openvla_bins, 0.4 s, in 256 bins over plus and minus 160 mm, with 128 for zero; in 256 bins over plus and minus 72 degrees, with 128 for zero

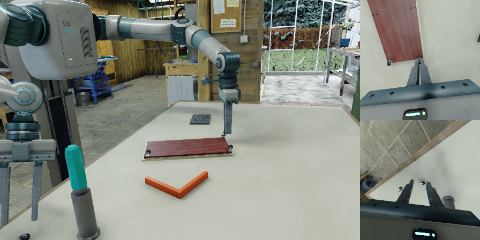R -350 209 555, 1 100 -8, 89 3 46, 44. L 186 39 988, 5 95 30, -3 -30 95, 7. Base. Camera 1156, -5 -95 -30

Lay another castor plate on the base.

128 128 128 128 128 128 87 125 132 131 128 128 128 1 128 128 128
